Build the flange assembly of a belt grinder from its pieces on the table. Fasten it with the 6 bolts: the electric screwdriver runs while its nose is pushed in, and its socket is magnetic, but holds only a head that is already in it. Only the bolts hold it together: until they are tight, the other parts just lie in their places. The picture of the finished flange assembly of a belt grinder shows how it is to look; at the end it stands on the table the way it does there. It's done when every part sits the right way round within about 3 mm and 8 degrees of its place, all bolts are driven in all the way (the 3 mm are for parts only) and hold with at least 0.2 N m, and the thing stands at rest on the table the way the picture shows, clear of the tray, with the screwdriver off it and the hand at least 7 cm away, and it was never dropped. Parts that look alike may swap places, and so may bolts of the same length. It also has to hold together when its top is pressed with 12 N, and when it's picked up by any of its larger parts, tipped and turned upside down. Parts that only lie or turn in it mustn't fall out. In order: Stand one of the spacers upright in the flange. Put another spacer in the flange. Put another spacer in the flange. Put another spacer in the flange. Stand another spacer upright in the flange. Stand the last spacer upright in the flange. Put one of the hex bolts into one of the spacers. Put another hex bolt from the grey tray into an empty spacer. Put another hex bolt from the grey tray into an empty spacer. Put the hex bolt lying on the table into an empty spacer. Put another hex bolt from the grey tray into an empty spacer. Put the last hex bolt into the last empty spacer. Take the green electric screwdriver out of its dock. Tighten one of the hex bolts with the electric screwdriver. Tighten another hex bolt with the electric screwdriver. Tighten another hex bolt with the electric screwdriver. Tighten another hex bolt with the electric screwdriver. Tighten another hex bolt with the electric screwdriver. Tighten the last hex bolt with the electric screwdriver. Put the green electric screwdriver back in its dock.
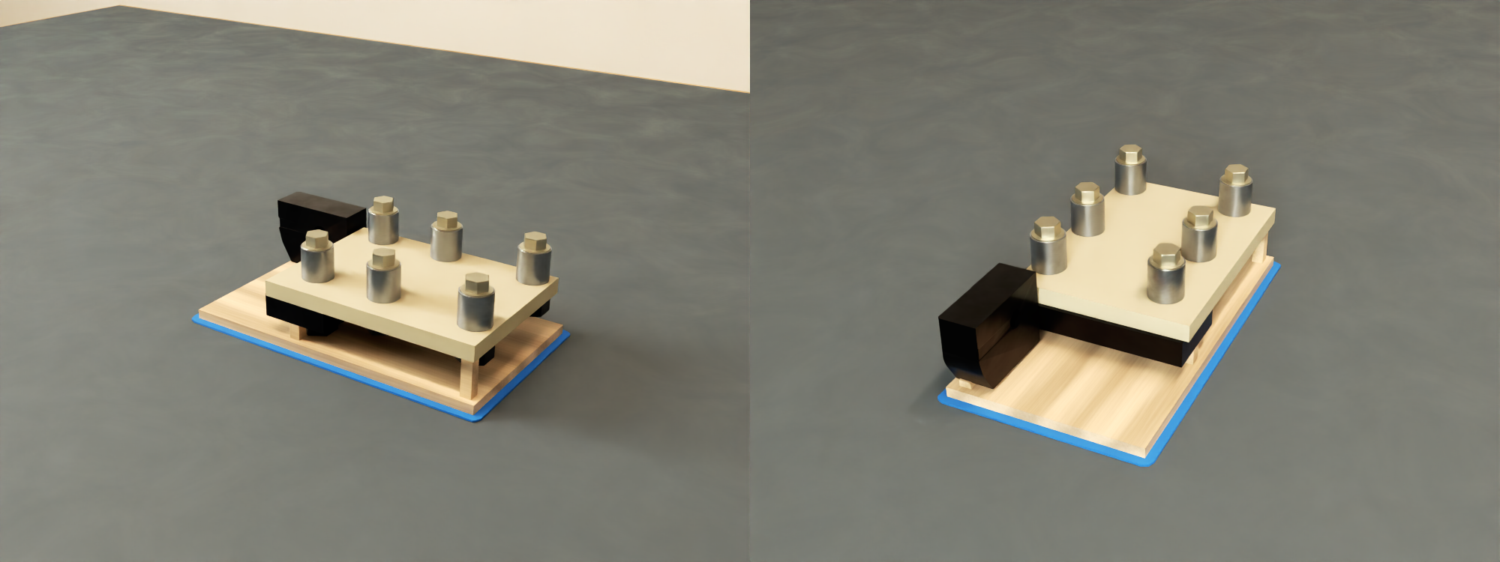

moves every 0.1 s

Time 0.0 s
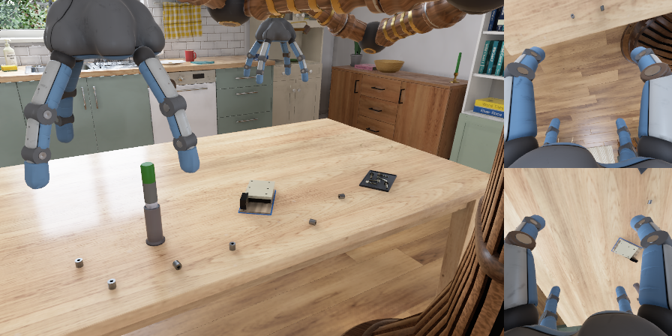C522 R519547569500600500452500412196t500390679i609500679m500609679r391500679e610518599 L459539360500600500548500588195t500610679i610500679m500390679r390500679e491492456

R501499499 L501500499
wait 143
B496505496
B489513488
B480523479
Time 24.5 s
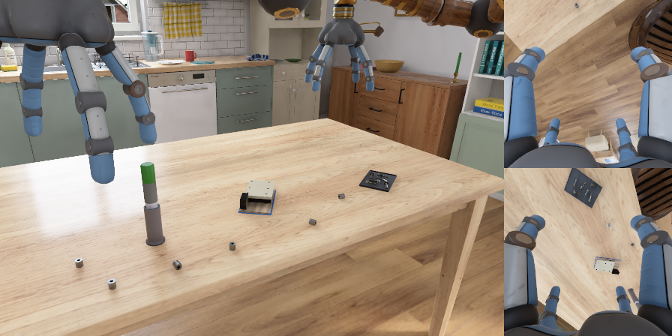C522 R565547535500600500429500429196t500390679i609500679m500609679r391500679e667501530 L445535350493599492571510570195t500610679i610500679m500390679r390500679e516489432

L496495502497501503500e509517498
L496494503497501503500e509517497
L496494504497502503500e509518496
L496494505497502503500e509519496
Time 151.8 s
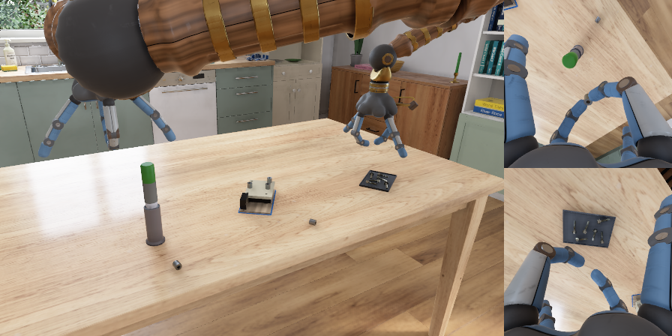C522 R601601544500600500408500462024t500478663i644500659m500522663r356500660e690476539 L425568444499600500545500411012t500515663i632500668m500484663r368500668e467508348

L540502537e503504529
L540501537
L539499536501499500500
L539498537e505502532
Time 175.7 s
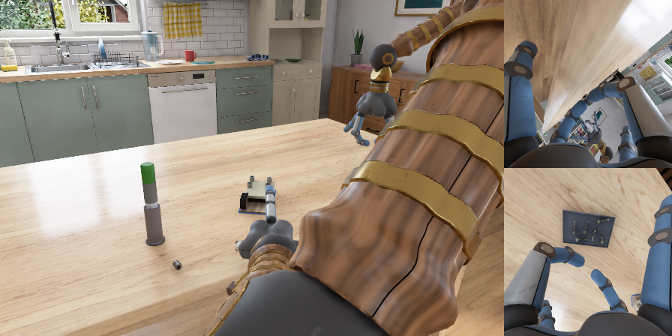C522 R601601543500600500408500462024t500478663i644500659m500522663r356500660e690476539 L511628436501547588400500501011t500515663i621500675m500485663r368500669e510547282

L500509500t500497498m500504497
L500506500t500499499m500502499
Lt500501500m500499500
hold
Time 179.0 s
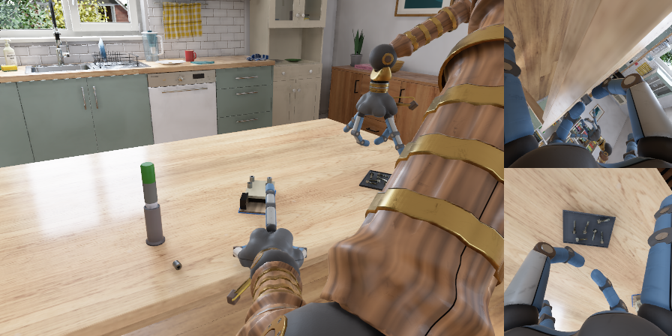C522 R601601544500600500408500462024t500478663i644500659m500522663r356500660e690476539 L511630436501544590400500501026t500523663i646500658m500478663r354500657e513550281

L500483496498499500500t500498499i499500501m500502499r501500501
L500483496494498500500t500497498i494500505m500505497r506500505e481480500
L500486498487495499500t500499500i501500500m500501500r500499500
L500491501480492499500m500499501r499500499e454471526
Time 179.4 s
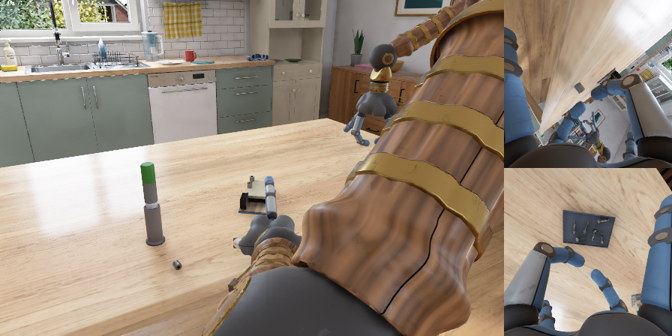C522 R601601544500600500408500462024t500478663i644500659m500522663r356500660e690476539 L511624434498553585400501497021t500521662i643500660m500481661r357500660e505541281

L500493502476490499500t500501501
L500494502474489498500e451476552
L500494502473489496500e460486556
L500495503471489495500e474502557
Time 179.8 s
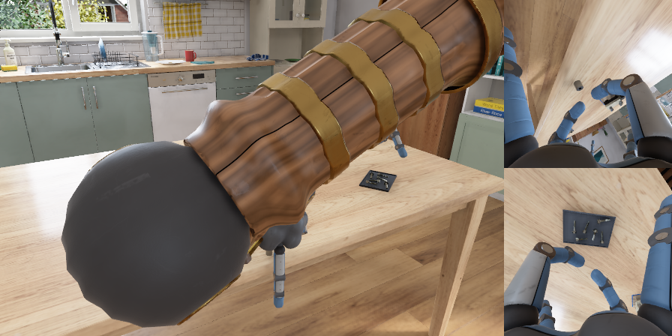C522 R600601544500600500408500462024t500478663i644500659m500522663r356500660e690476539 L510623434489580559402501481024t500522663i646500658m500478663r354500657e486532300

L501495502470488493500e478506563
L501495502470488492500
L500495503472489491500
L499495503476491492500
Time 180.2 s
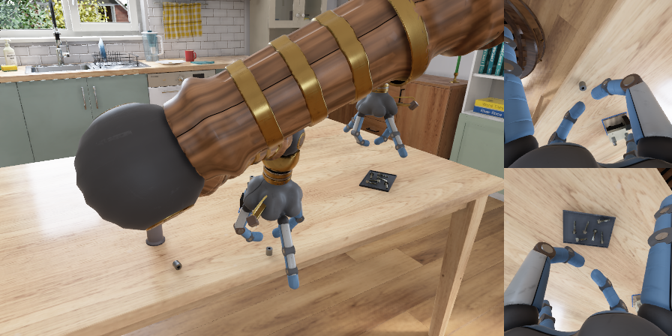C522 R601601544500600500408500462024t500478663i644500659m500522663r356500660e690476539 L510621434493598518407501464024t500522663i646500657m500478663r354500657e477531326

L500497502482493494500
L501498501489496495500
L501499499495498497500
hold
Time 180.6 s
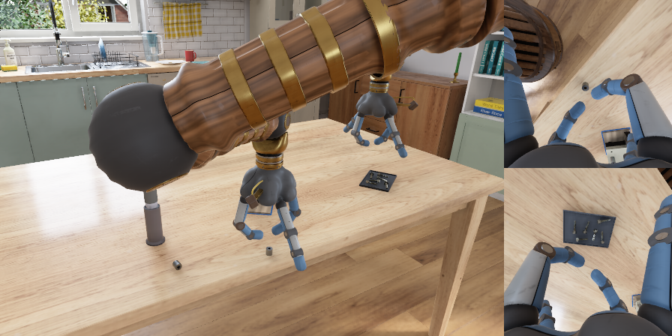C522 R601601544500600500408500462024t500478663i644500659m500522663r356500660e690476539 L510620434500600500410500457024t500522663i646500658m500478663r354500657e475530338

hold
hold
hold
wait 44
L501503499
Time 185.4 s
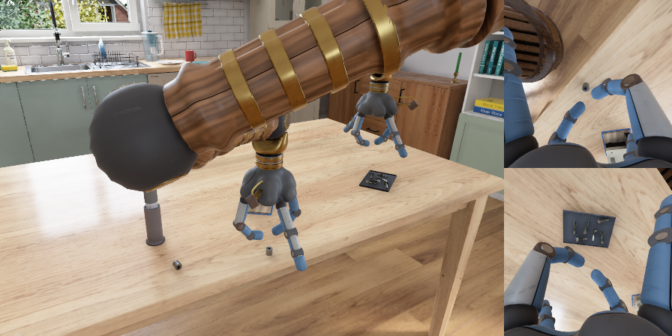C522 R601601544500600500408500462024t500478663i644500659m500522663r356500660e690476539 L510621434500600500410500457024t500522663i646500658m500478663r354500657e475530338

L502508498
L502513497
L502516497
L502515498
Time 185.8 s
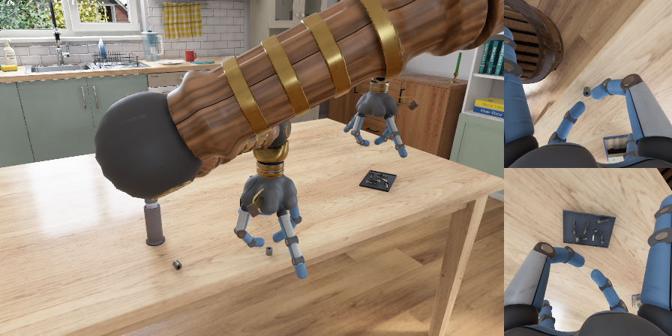C522 R601601544500600500408500462024t500478663i644500659m500522663r356500660e690476539 L511626434500600500410500457024t500522663i646500658m500478663r354500657e476533338

L501513498
L501511498
L501509499
L500506499
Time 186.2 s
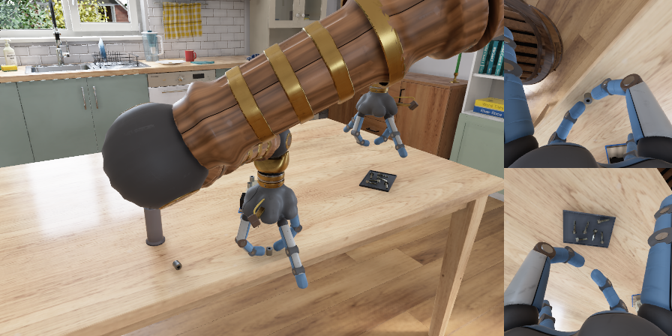C522 R601601544500600500408500462024t500478663i644500659m500522663r356500660e690476539 L511631433500600500410500457024t500522663i646500658m500478663r354500657e477535338

L500502499
hold
Lt500496500m500504500
Lt500495500m500505500
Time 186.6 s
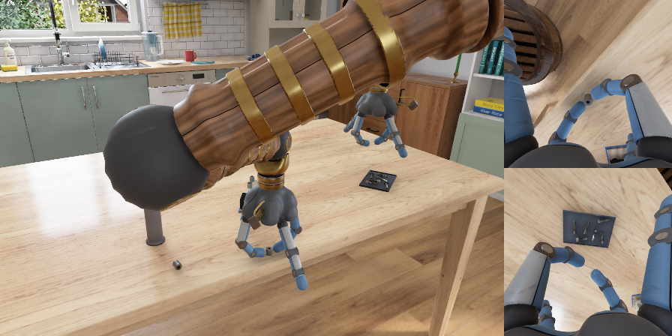C522 R601601544500600500408500462024t500478663i644500659m500522663r356500660e690476539 L511632433500600500410500457021t500520663i646500658m500480663r354500657e477536338

hold
Lt500495500m500505500
Lt500495500m500505500
Lt500500501m500501500
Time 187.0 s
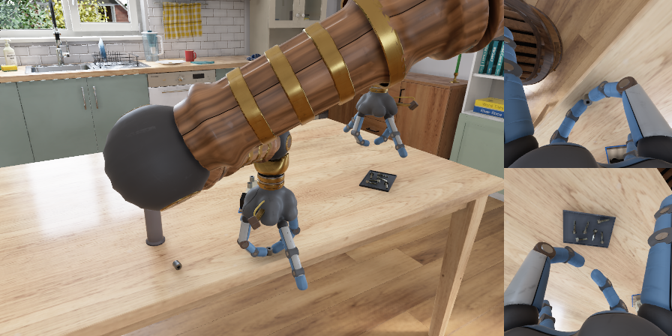C522 R601601544500600500408500462024t500478663i644500659m500522663r356500660e690476539 L511632433500600500410500457012t500515664i646500658m500484664r354500657e477536338

Lt500499498i497500502m500503497r503500503
Li493500506r505500505
Lt500496498i492500506m500505497r507500506
Li493500505r508500506
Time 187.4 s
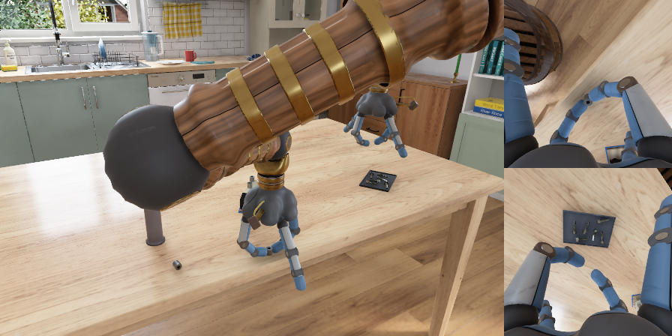C522 R601601544500600500408500462024t500478663i644500659m500522663r356500660e690476539 L511632433500600500410500457012t500515663i639500663m500484663r360500662e477536338

Lt500497499i493500506r504500503
Li495500504r505500504
Li495500504r505500504
Li499500500r505500503
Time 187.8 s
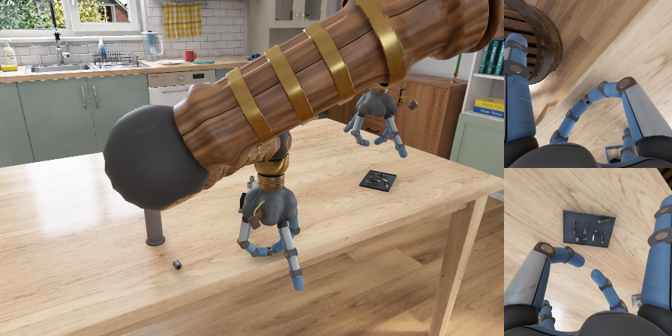C522 R601601544500600500408500462024t500478663i644500659m500522663r356500660e690476539 L511632433500600500410500457011t500515663i633500668m500484663r365500667e477536338

Li499500500r502500501
Li499500500
Lr502500501
hold
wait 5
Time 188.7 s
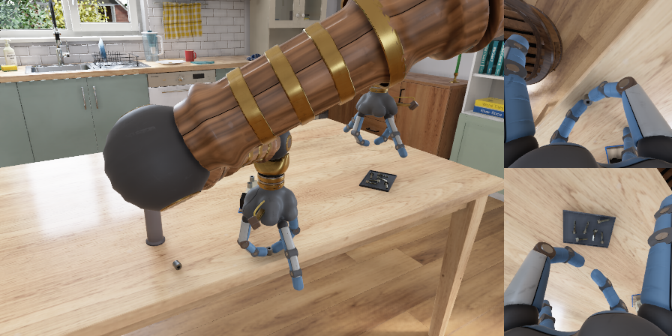C522 R601601544500600500408500462024t500478663i644500659m500522663r356500660e690476539 L511632433500600500410500457011t500515663i631500668m500484663r367500667e477536338

L500499499
L500494499
L500487500
L501481507r501500501
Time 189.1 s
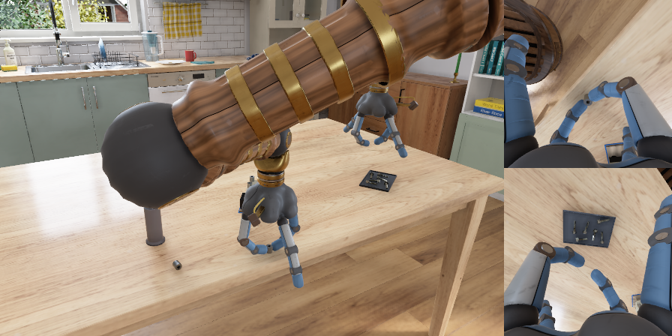C522 R601601544500600500408500462024t500478663i644500659m500522663r356500660e690476539 L511629433500600500410500457012t500515663i631500668m500484663r368500668e477535338

L501477515500499500500
L500472524499497500500
L499469532500497500500
L500474540500497500500
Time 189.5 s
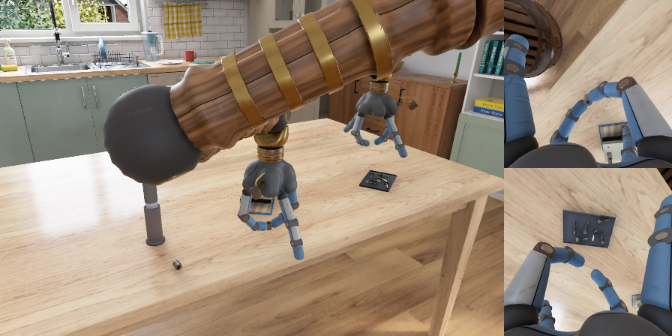C522 R601601544500600500408500462024t500478663i644500659m500522663r356500660e690476539 L511618444500600500411500454011t500515663i631500668m500484663r368500668e475531347

L499482544500496500500
L500491547500496500500
L500497549501497501500
L501500549501497501500
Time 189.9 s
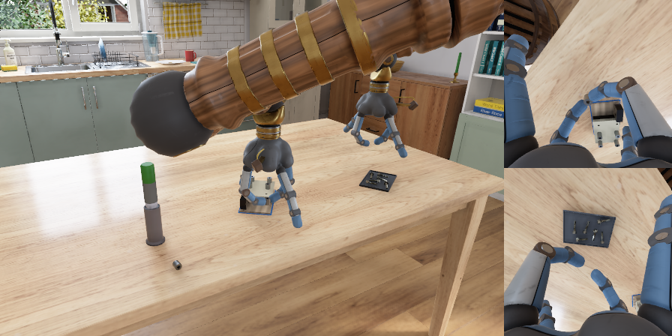C522 R601601544500600500408500462024t500478663i644500659m500522663r356500660e690476539 L510613465500600499414499449011t500515663i631500668m500484663r368500669e477531367

L500500549501496500500
L500500549501496500500e514495546
L501499547502497501500t500497498
L501500540502498501500
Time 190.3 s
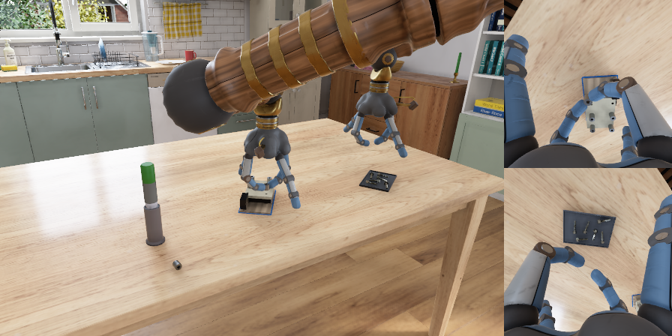C522 R601601544500600500408500462024t500478663i644500659m500522663r356500660e690476539 L510613486500600498417499445011t500515663i631500668m500484663r368500669e483529387

L500503532501498501500
L499506521501498501500
L499508512
L499506504
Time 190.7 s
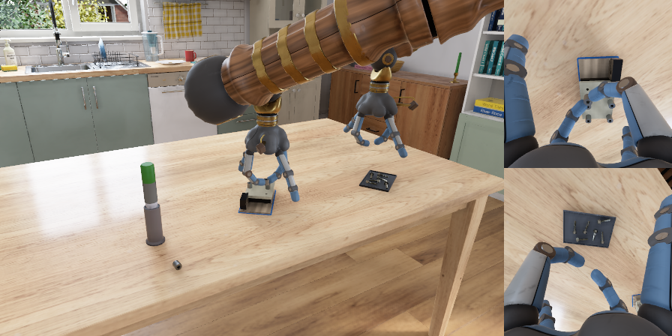C522 R601601544500600500408500462024t500478663i644500659m500522663r356500660e690476539 L511616497500600498418499443011t500515663i631500668m500484663r368500669e488529397

hold
hold
L500499499501500500500
hold
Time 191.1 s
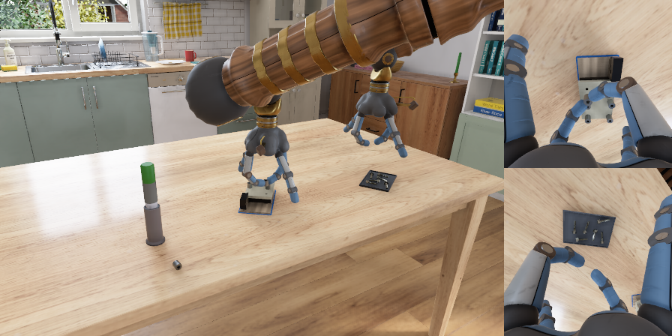C522 R601601544500600500408500462024t500478663i644500659m500522663r356500660e690476539 L510616498500600499418499443011t500515663i631500668m500484663r368500669e488529397

hold
Lm501504498
L500499498
hold
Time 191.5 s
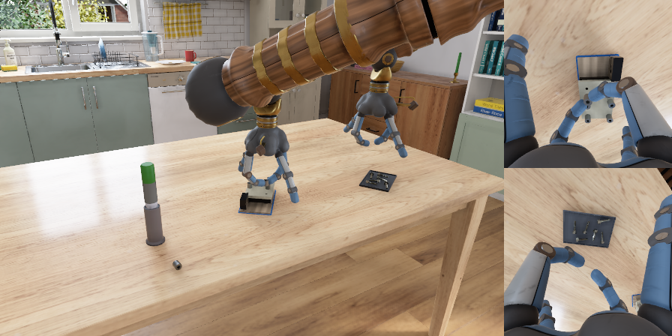C522 R601601544500600500408500462024t500478663i644500659m500522663r356500660e690476539 L510616498500600499418500443011t500515663i631500668m500484664r368500669e488529397

hold
Lm500504497
hold
hold
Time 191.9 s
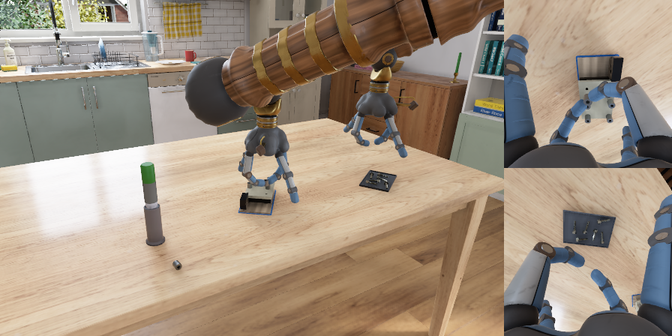C522 R601601544500600500408500462024t500478663i644500659m500522663r356500660e690476539 L510616498500600499418500443011t500515663i631500668m500484663r368500669e488529397

hold
Lm499504498
hold
hold
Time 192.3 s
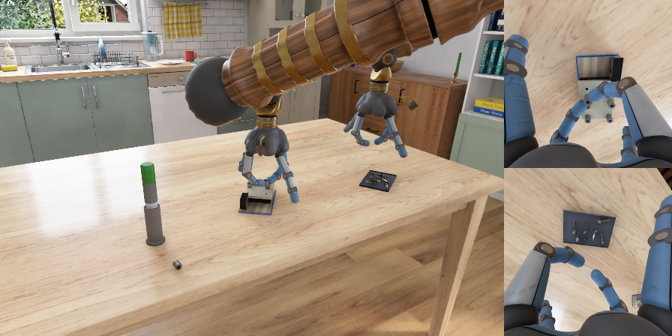C522 R601601544500600500408500462024t500478663i644500659m500522663r356500660e690476539 L510616498500600499418500443011t500515663i631500668m499484664r368500669e488529397

hold
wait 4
Lm501504497
hold
hold
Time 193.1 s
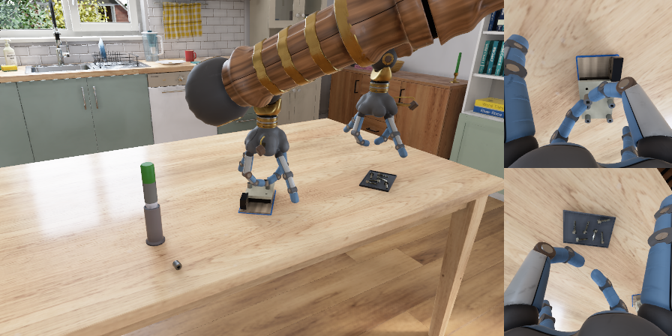C522 R601601544500600500408500462024t500478663i644500659m500522663r356500660e690476539 L510616498500600499418500443011t500515663i631500668m500484663r368500669e488529397

hold
Lm500504498
hold
hold
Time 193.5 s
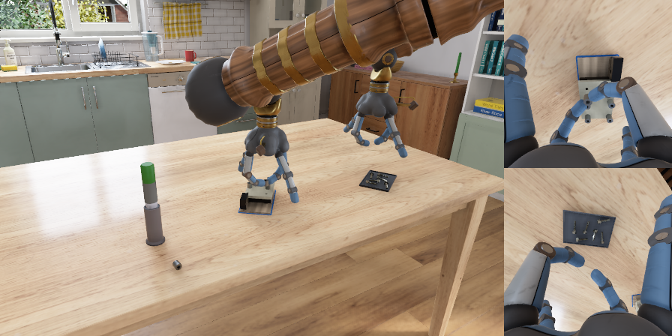C522 R601601544500600500408500462024t500478663i644500659m500522663r356500660e690476539 L510616498500600499418500443011t500515663i631500668m500484664r368500669e488529397

hold
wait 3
L501501498m499505497
L501507498
L502512498
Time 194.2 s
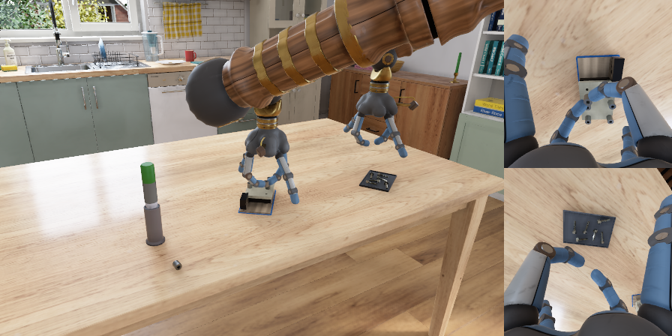C522 R601601544500600500408500462024t500478663i644500659m500522663r356500660e690476539 L511618497500600499418500442011t500515663i631500668m499484664r368500669e488530397

L502513498
L501511499m501504497
L500508499
L500504498t500499499m500503498e501500503
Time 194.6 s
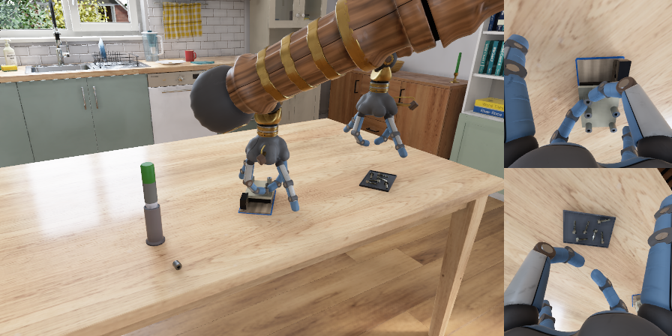C522 R601601544500600500408500462024t500478663i644500659m500522663r356500660e690476539 L511623497500600499418500442011t500515663i631500668m500484663r368500669e490533397

L500501498t500499500m499501500
Lt500501500m499499500
Lt500503500i501500499m500497500r499500499
Lt500505500i503500498m500495500r497500498
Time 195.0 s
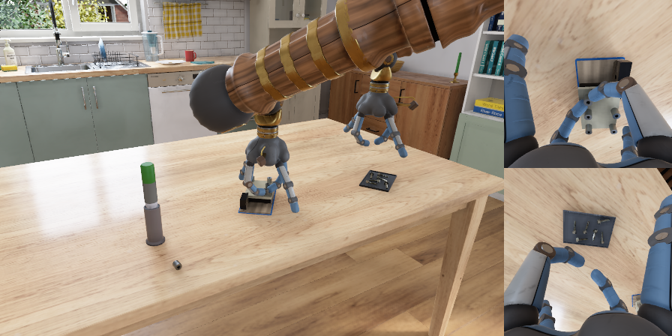C522 R601601544500600500408500462024t500478663i644500659m500522663r356500660e690476539 L511623497500600499418500443012t500516663i631500668m499484663r368500668e489532397

Lt500506500i507500495m501494500r493500495
Li509500494r490500493
Li509500494r490500493
Li507500494m500499500r493500494
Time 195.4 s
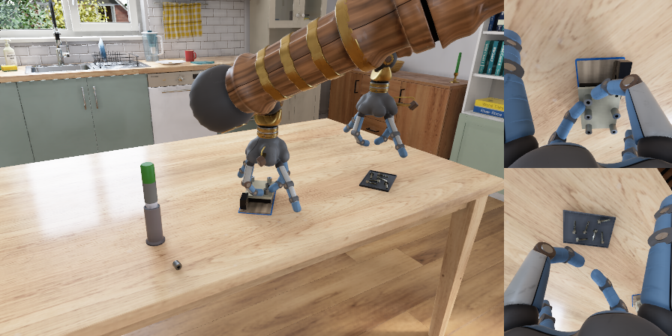C522 R601601544500600500408500462024t500478663i644500659m500522663r356500660e690476539 L511624497500600499418500443024t500521663i641500662m500478663r359500662e489532397

Li505500496r496500496
Lr497500497
Li505500496
Li502500498r495500496
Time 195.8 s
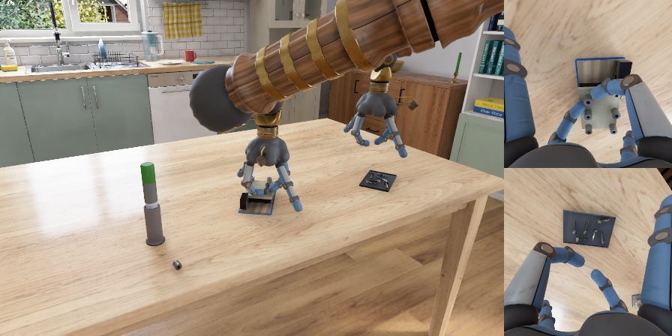C522 R601601544500600500408500462024t500478663i644500659m500522663r356500660e690476539 L511623497500600499418500443024t500522663i645500659m500478663r358500661e489532397

Li501500499r495500496
Li501500498
Li503500497r499500499
Lr499500499
Li505500496
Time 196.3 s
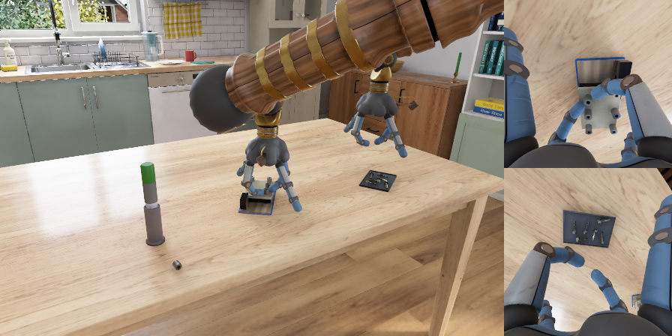C522 R601601544500600500408500462024t500478663i644500659m500522663r356500660e690476539 L511623497500600499418500443024t500522663i643500660m500478663r356500659e489532397

hold
Li503500497
hold
Li499500500
hold
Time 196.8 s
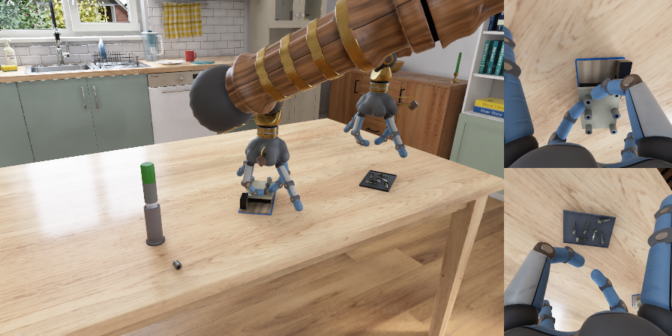C522 R601601544500600500408500462024t500478663i644500659m500522663r356500660e690476539 L511623497500600499418500443024t500522663i646500657m500478663r356500659e489532397

hold
Li501500500
hold
L500495499
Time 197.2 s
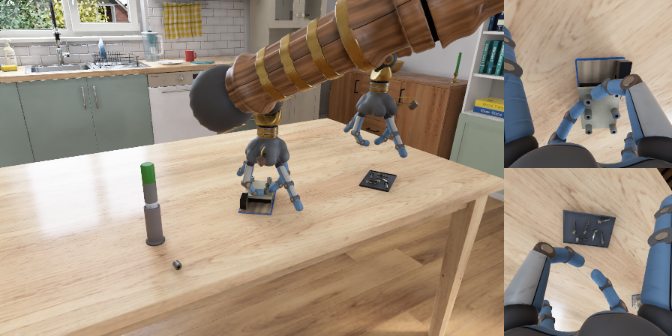C522 R601601544500600500408500462024t500478663i644500659m500522663r356500660e690476539 L511623497500600499418500443024t500522663i647500657m500478663r356500659e489532397

L500488499
L498483496
L495483490
L488488482500502500500
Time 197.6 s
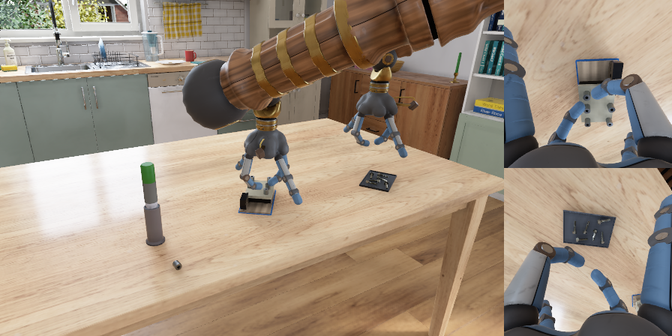C522 R601601544500600500408500462024t500478663i644500659m500522663r356500660e690476539 L509617495500600500418500443024t500521663i646500657m500478663r356500659e487530395

L480497473500504500500e487497476
L475502465500506500500
L472503459500506499500
L471503456500506499500e484499459
